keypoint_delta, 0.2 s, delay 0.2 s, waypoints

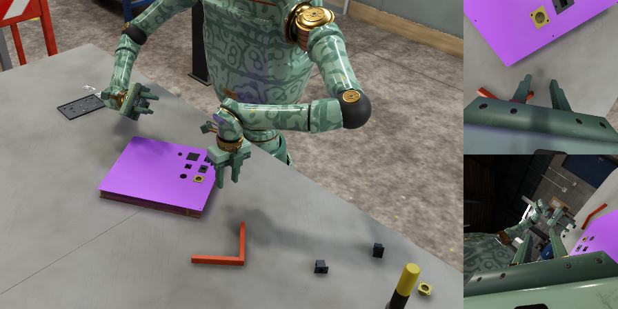R -209 795 1222, 66 -34 -66, -33 66 -67, 34. L 24 877 980, -1 100 -3, 83 2 56, 38. Base. Camera 972, 3 63 78, 100 -4 0

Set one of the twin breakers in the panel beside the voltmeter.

R499498500500505496503499503 L532500475485501508517501487 B500500500
